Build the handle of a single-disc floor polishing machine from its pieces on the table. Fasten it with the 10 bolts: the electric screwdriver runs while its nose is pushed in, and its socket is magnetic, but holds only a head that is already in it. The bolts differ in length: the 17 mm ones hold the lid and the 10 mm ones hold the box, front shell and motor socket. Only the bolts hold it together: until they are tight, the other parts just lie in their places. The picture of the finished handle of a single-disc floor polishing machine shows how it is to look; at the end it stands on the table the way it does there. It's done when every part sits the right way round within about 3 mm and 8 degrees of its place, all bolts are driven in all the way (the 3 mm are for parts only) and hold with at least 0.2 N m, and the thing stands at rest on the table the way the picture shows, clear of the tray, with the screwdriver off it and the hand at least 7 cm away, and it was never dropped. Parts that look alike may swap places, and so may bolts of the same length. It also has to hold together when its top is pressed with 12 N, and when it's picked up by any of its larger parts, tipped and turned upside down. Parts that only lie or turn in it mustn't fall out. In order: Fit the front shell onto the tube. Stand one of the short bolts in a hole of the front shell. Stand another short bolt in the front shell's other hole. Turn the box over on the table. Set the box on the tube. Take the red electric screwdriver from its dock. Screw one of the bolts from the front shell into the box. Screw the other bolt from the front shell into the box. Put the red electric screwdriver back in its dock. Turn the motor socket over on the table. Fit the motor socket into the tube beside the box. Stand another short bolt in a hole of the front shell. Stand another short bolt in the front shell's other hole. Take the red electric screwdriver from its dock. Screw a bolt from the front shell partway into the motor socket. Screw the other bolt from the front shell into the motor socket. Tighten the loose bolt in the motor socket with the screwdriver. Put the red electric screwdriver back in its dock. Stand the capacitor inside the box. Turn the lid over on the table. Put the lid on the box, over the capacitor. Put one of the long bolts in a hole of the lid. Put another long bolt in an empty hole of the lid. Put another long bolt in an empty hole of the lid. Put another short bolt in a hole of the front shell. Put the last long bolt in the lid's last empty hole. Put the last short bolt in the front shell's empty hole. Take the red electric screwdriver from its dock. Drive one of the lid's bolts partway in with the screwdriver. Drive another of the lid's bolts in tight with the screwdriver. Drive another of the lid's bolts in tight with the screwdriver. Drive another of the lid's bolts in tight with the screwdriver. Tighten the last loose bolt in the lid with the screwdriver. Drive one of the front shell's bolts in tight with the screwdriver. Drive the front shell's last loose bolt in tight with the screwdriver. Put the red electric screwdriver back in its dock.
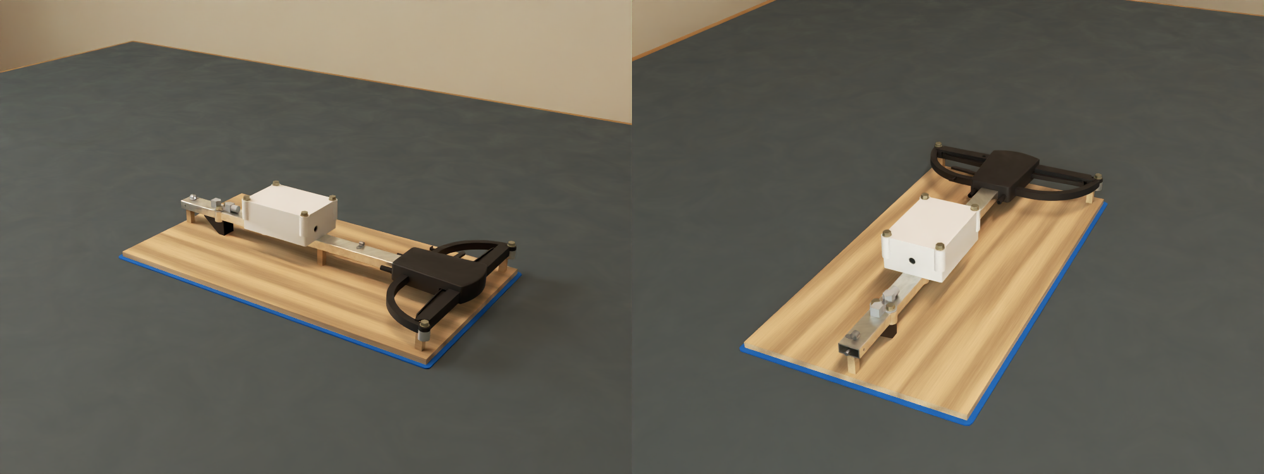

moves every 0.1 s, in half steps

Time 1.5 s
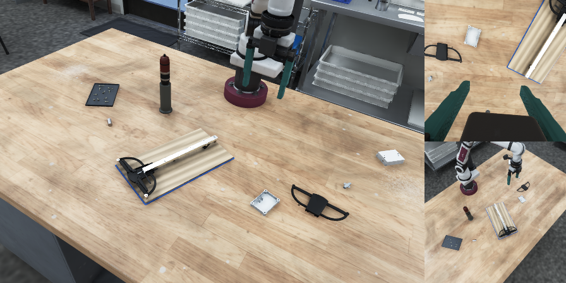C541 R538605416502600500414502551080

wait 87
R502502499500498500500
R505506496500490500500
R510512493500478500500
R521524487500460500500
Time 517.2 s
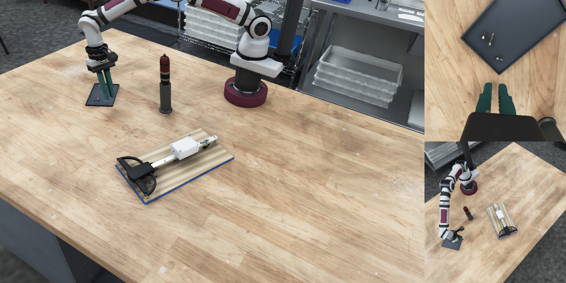C541 R423665486509599490573501569010

R429520548524504528500
R446524534517502522500
R465526522513502515500
R484526509
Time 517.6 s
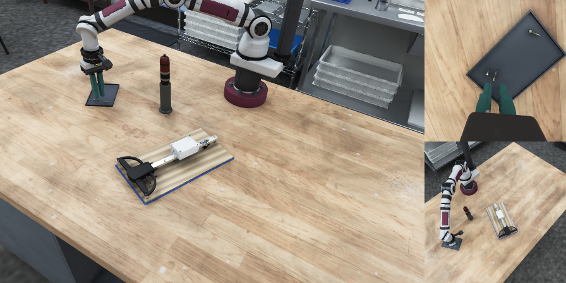C541 R413670492496600501574502567010

R495520504
hold
R500502500
hold
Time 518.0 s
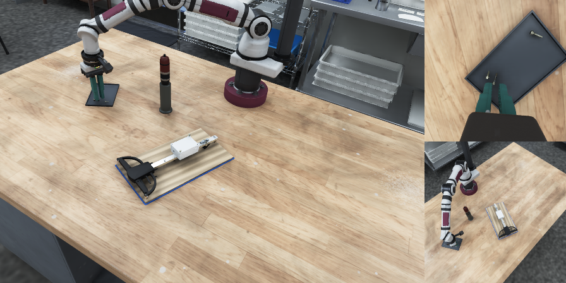C541 R413672492495600501574502567010

hold
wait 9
R500502500
R500504500
R497506499
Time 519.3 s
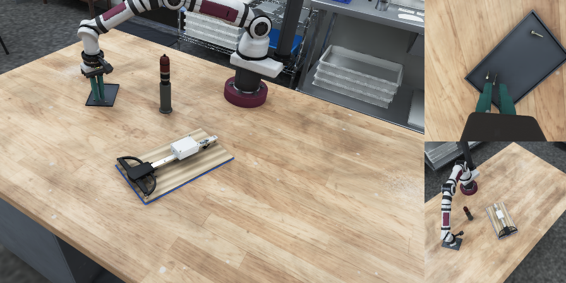C541 R413672492495600501574502567010

R497508499
R499510498
R499510498
R497508499
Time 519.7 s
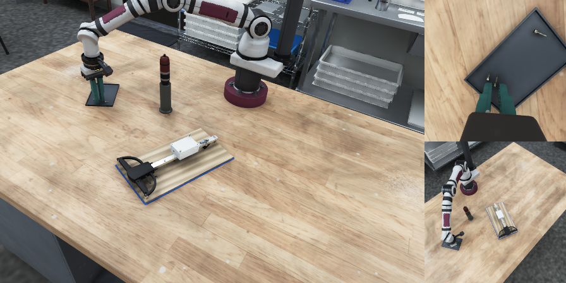C541 R413674492495600501574502567010

R498506501
R500504500
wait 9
R500502500500500500496
hold
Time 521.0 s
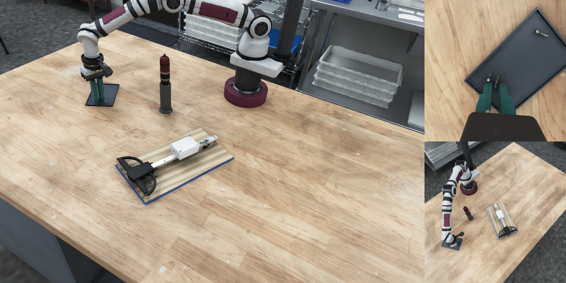C541 R413675492495600501574502567010

hold
hold
R500502500500500500497
hold
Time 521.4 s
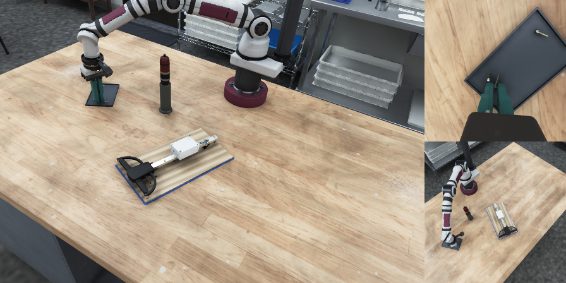C541 R413675492495600501574502567006

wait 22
R500496500
R500486500
R506472494497500497500
R522462478489498491500
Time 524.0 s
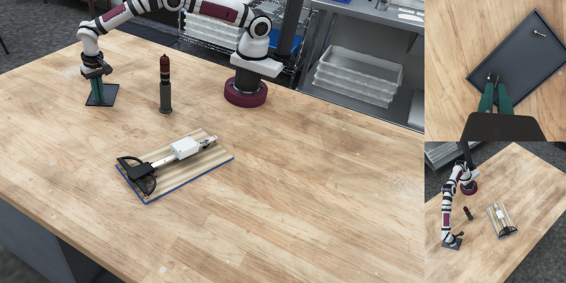C541 R413672492496600501574502567006

R542462459481494485500
R561468443472492478500
R573476433467492471500
R579480426465490469500
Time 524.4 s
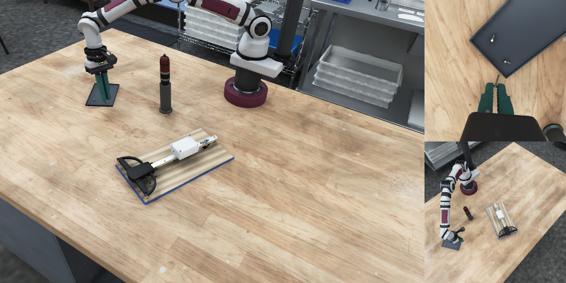C541 R425665481510598484571504570006

R581480424462490468500
R581480424462490468500
R582478423464490467500
R584478423464490467500
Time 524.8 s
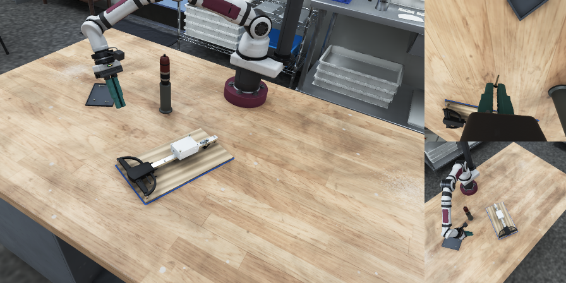C541 R441660465532587462567507574006

R584476423464492465500
R581476426464492465500
R581476426466490465500
R581476426466490465500
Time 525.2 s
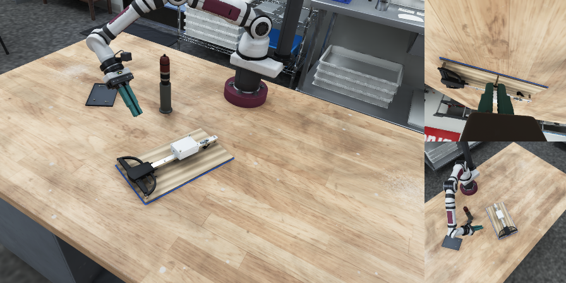C541 R458655450553565446564510576006

R581476426466490465500
R580476422466490465500
R577478425468492466500
R573482433469492470500
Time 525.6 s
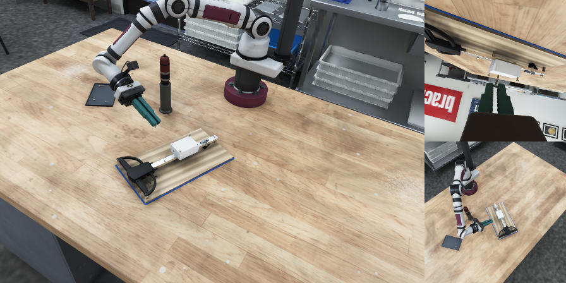C541 R475650435570537439562512578006

R562490444474494473500
R545504458481496479500
R529516472487498485500
R515522487
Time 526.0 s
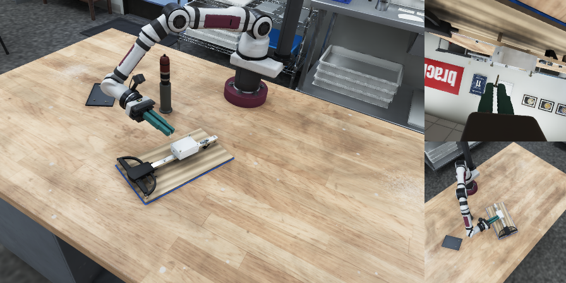C541 R485650426576517438561514578006

R505518496
R500510500
hold
hold
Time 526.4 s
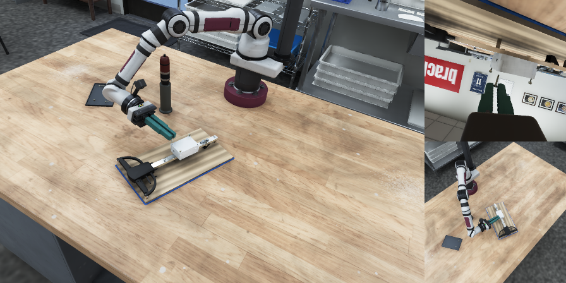C541 R485653425576516437561514578006

hold
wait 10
R499502498
hold
R500504500
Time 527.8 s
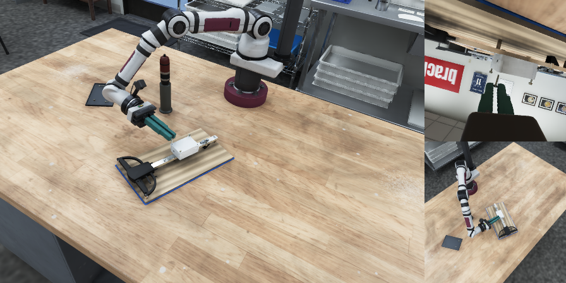C541 R485653425576516437561514578006

R500504500
R500506500
R500506500
R501506502
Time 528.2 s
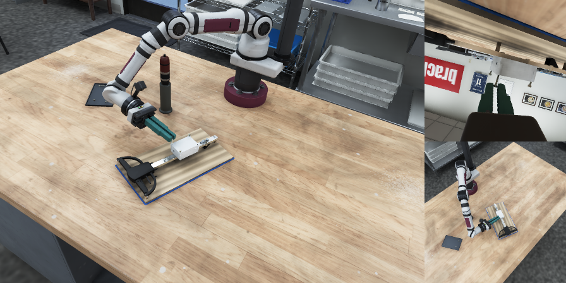C541 R485654425576516437561514578006

R500504500
hold
hold
hold
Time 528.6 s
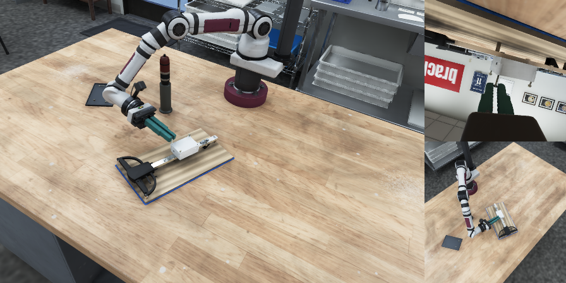C541 R485654425576515437561514578006

hold
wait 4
R502502499
R502500499
R502498499
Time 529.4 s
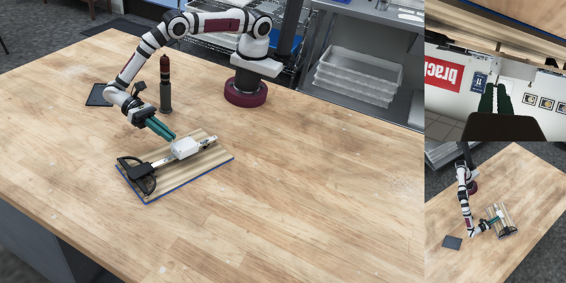C541 R485654425576516437561514578006

hold
R500500500
R500504500
hold
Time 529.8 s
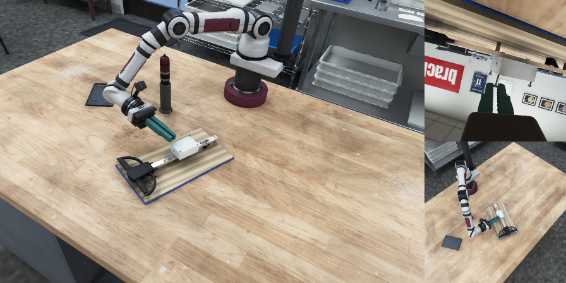C541 R485654425576516437561514578006

hold
hold
hold
R500502500
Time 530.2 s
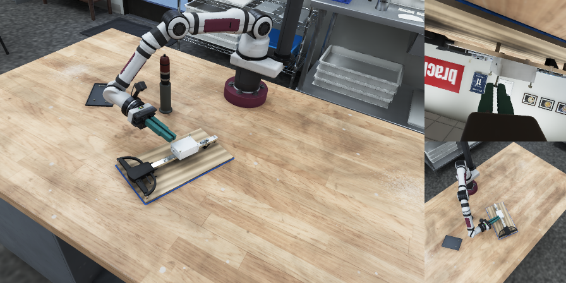C541 R485654425576516437561514578006

hold
hold
hold
hold
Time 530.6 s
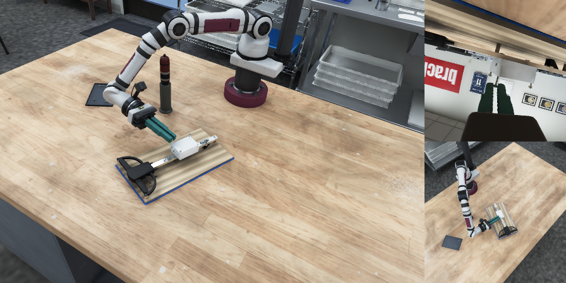C541 R485655425576516437561514578006

hold
hold
hold
hold
